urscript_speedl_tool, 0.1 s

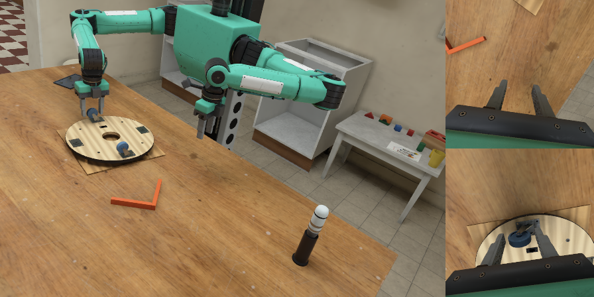R -371 680 1220, 1 100 0, 77 -1 63, 55. L 52 571 1016, -1 100 1, 50 0 86, 46. Base. Camera 752, 10 52 85, 98 -19 0

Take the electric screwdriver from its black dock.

speedl(in_tool([0.023, 0.010, -0.091, 0.00, 0.00, 0.00]), a=5) # right
rq_move(128) # right
speedl(in_tool([-0.102, -0.022, -0.019, 0.00, 0.00, 0.00]), a=5) # left
rq_move(149) # left
set_base([0.000, 0.000, 0.00])
